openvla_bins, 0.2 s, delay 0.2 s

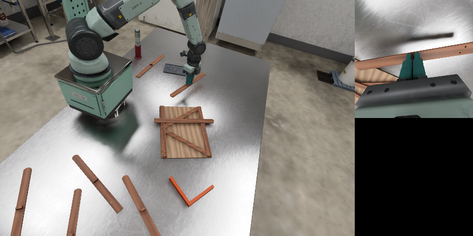R 68 -209 1125, -12 65 75, 65 -52 55, 7. Camera 773, 12 -65 -75

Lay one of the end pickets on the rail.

127 132 121 131 110 106 0
